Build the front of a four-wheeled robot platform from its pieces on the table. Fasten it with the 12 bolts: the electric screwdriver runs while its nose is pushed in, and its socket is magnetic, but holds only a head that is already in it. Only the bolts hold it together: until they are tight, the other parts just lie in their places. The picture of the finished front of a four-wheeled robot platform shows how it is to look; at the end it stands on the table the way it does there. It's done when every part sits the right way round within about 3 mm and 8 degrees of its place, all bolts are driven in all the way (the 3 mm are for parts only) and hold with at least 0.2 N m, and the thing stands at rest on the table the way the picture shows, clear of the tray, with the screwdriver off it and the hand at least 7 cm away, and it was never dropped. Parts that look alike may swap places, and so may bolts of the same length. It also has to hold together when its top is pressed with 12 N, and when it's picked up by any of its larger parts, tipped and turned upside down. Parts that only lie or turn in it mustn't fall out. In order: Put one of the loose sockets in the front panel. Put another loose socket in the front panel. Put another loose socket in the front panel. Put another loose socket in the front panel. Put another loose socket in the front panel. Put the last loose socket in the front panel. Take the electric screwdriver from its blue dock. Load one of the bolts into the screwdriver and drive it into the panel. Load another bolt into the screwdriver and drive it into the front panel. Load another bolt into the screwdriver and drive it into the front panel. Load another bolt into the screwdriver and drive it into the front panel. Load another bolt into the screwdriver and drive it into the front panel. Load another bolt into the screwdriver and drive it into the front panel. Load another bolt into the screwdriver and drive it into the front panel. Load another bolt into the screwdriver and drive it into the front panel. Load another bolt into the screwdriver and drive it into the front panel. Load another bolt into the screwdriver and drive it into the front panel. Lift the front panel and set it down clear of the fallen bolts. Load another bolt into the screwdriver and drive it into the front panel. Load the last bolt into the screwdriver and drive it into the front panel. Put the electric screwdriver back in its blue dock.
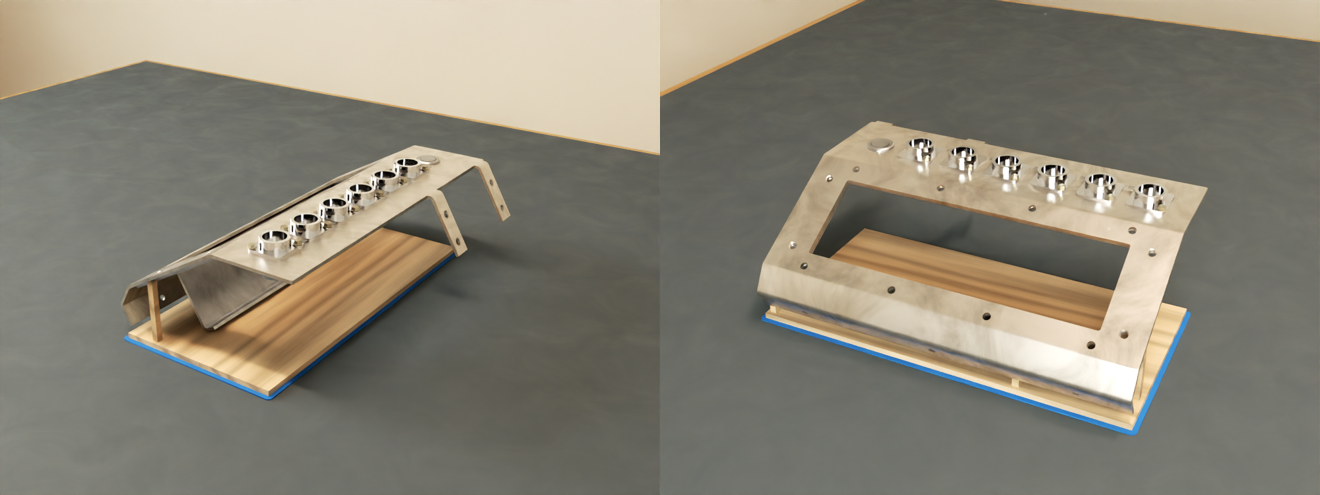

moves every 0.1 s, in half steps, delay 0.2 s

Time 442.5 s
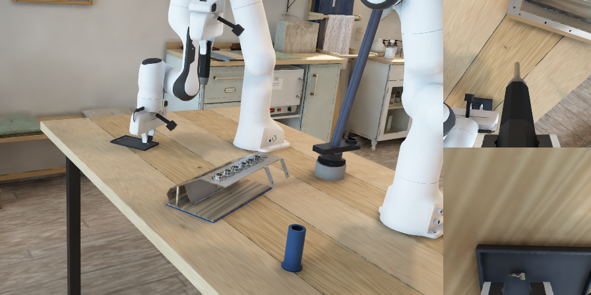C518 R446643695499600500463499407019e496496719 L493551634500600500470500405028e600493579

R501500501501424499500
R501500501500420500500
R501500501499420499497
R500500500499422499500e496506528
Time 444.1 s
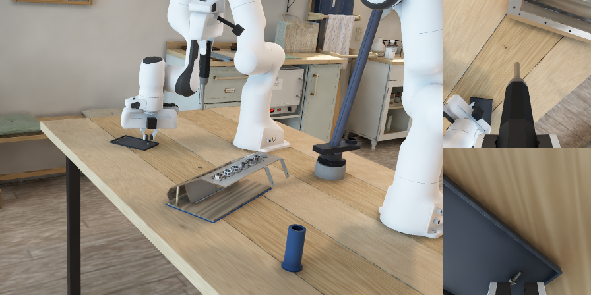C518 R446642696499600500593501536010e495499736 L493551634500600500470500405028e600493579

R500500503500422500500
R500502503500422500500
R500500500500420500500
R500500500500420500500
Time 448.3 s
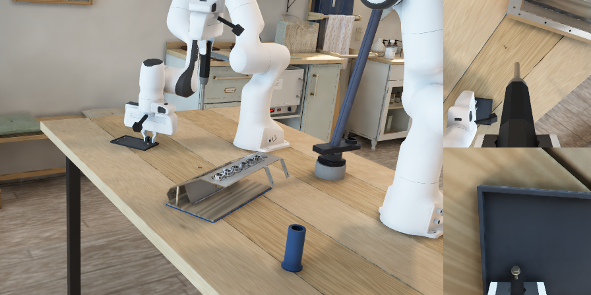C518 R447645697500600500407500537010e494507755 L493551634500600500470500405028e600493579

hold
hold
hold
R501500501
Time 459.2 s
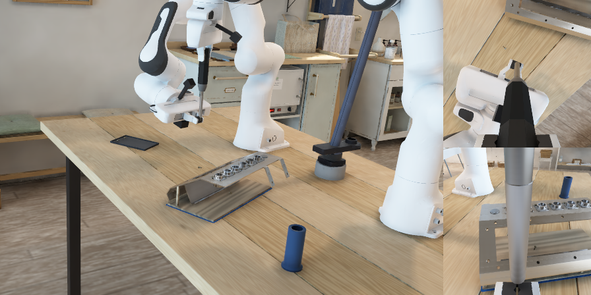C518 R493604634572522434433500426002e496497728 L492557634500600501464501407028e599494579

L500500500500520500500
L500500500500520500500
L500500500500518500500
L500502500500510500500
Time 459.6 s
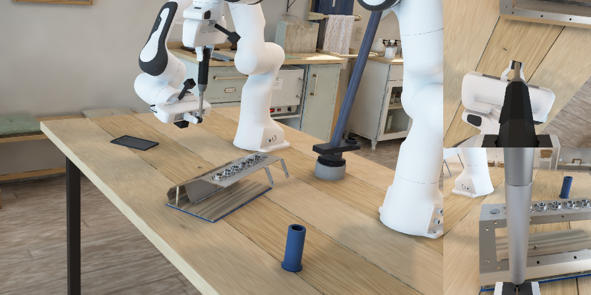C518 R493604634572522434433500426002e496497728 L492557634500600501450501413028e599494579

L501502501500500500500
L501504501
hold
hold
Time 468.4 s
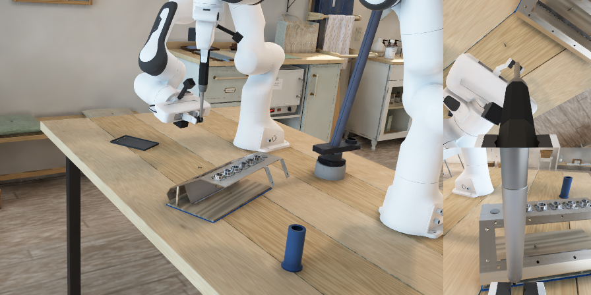C518 R492604635572522434433500426009e496497728 L493557634500600501494501400028e600494580

R436512558508500512500 L555504450
R425522570515498525500 L565516435
R422530575521496536500 L568520429
R421536577526496543500 L572518428
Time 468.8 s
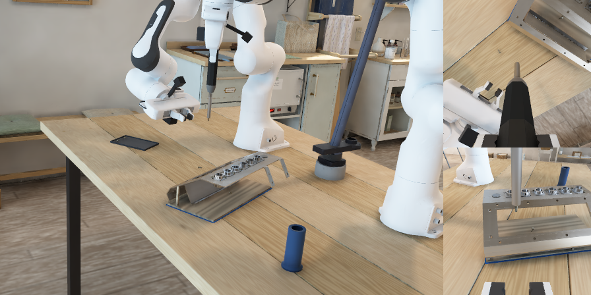C518 R479606647570532436433498426018e498495729 L503557625499600501494501400028e612487577

R421538577527494544500e525484490 L575516430
R424538577527492544500 L574514432
R424540580529492543500 L574514432
R425538581529492543500 L572514431497498500500
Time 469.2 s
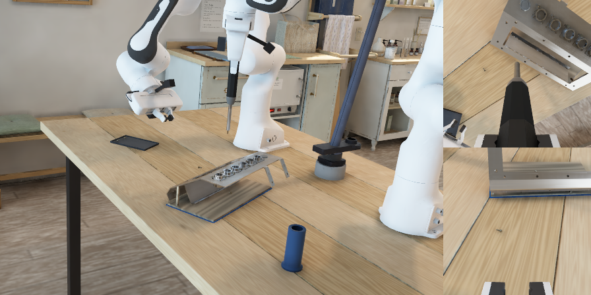C518 R465613661560559445437493423018e503492728 L516561612499600501494501400028e626483576

R426538584529492543500 L567516434
R424536582530492544500 L559524442
R423534581531490543500 L546530453
R423534581531490543500 L524530474
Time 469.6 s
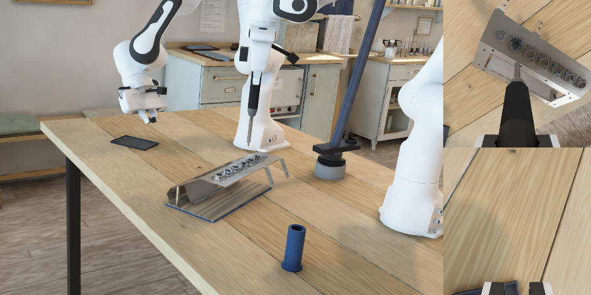C518 R449621679541583462444490418018e504492727 L531565598498600500495500400028e644482575

R424534582531490543500 L508524491
R426532584533490541500 L500512500
R432536579531490537500e469520507 L499502501
R450550557524494527500
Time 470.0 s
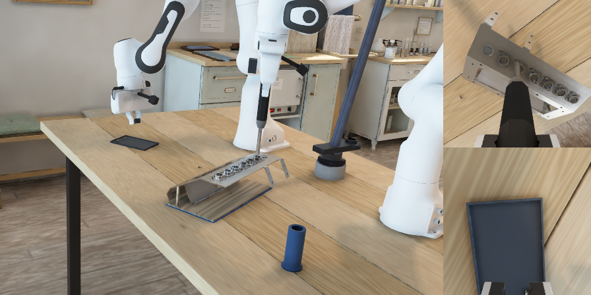C518 R432628696516597485452494412018e502493727 L536571593499600500495500400028e649483575

R470558532513496518500
R488552510
R496538504 L500498500
R501520499
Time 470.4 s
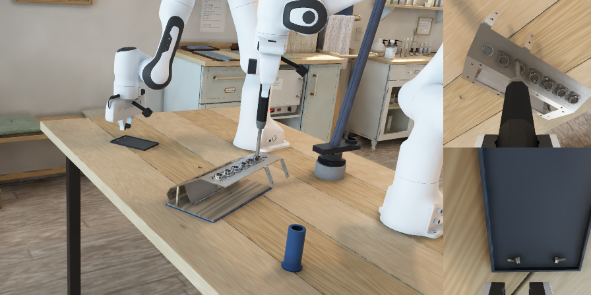C518 R423638707501600499457499410018e494498728 L536571593499600500495500400028e649483575

hold
hold
hold
hold
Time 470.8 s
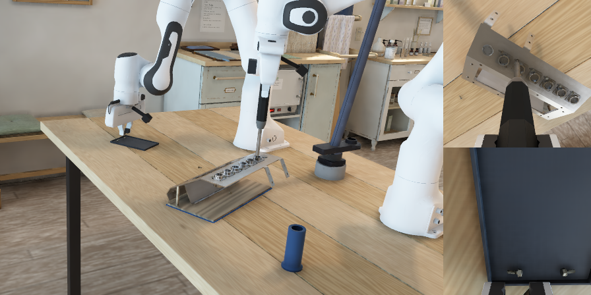C518 R423642707500600499457499410018e490501728 L536571593499600500495500400028e649483575

hold
hold
hold
hold
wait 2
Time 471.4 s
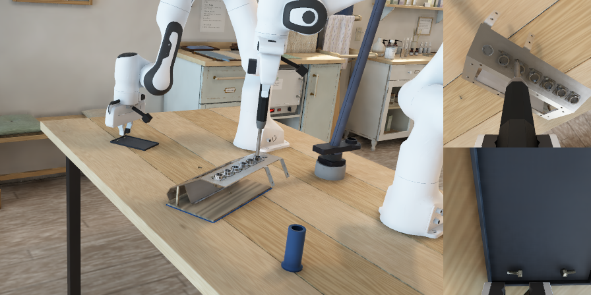C518 R423642707499600499457499410018e490501728 L536571593499600500495500400028e649483575

hold
hold
R500500500500498500500 L499504499
R500502500501496501500 L499512499
L499514499
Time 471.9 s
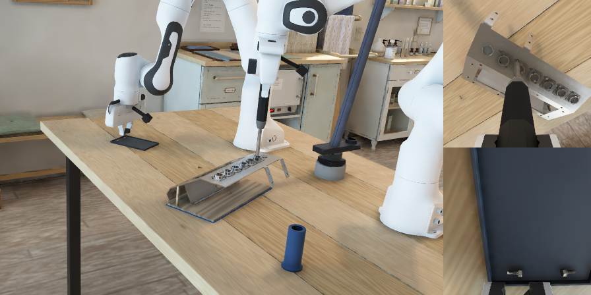C518 R423642707499600499457499410018e490501728 L535571593499600500495500400028e649483575

hold
hold
hold
hold
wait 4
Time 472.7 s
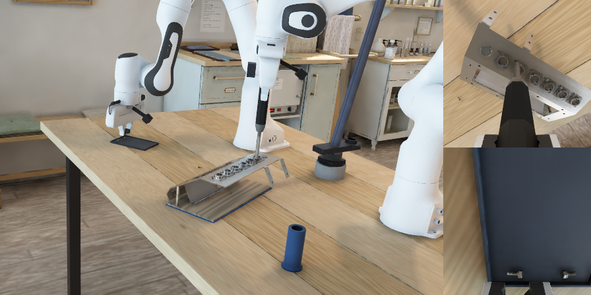C518 R423642707499600500458499409018e490501727 L535573593499600500495500400028e648482575

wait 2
R501502501
R501508501500504497500
R501510501500506497500 L500500500
R500506500 L500504500
L500506500
L500504500
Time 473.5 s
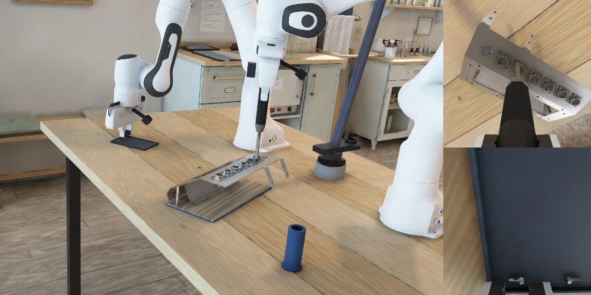C518 R423644707500600500456500410018e489502727 L535573593499600500495500400028e648482575

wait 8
L500500500
hold
R500502500 L501502499
L501504499
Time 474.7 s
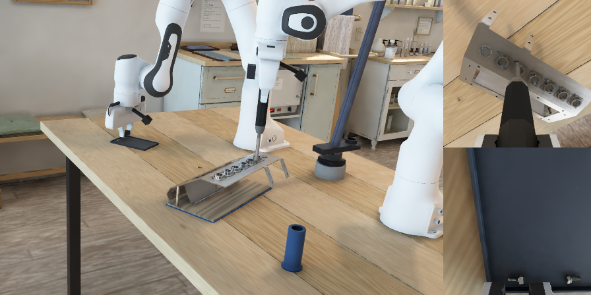C518 R423644707500600500456500410018e489502727 L535574593499600500495500400028e647482575

R500504500499500501500 L499506499
R500504500
R501504501 L500504500
R500502500
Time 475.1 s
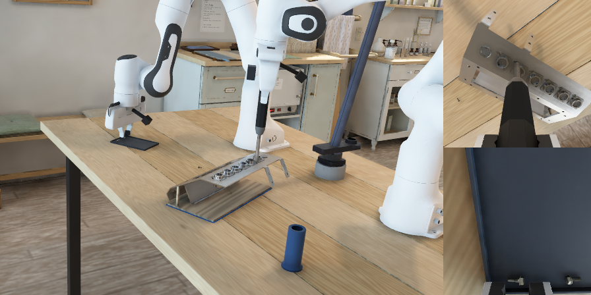C518 R423644707500600499456499410018e489502727 L535575592499600500495500400028e647482575

R500502500
hold
hold
hold
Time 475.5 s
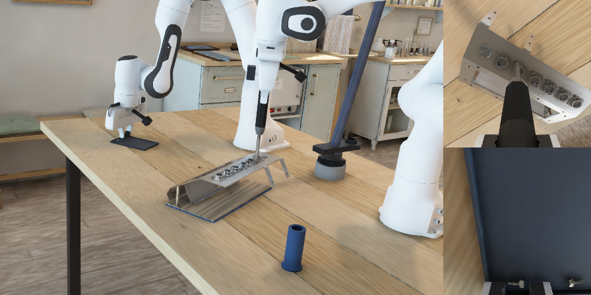C518 R423645707499600499456499410018e488503727 L535575593499600500495500400028e647482575

hold
hold
L501506499
L500508500
L500510500
L500510500
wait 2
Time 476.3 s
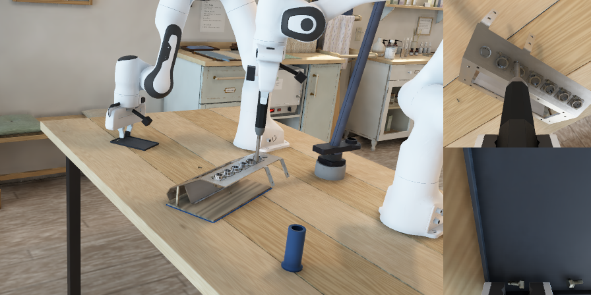C518 R423645707499600499456499410018e488503727 L535575593499600500495500400028e646482575

hold
hold
hold
L501508499
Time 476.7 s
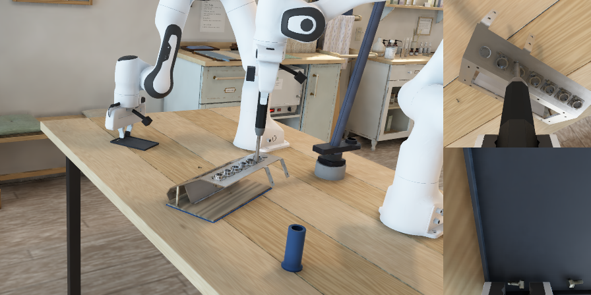C518 R423645707499600499456499410018e488503727 L535576593499600500495500400028e646482575

L501510499
L500512500
hold
R500502500
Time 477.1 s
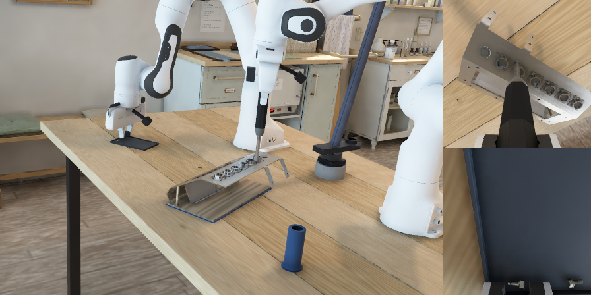C518 R423645707499600499456499410018e488503727 L535576592499600500495500400028e646482575

R499502499 L501510499
hold
L501512499
R500502500
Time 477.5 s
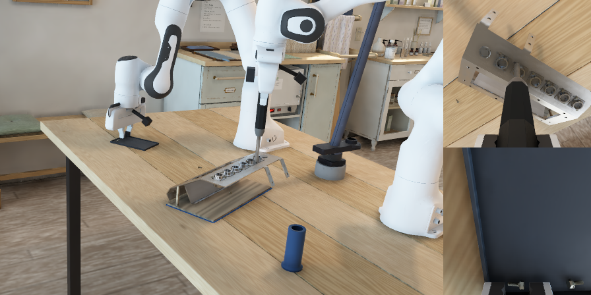C518 R423645707499600499456499410018e488503727 L535576593500600500495500400028e646482575

hold
R501502499
R500502500
R501502501
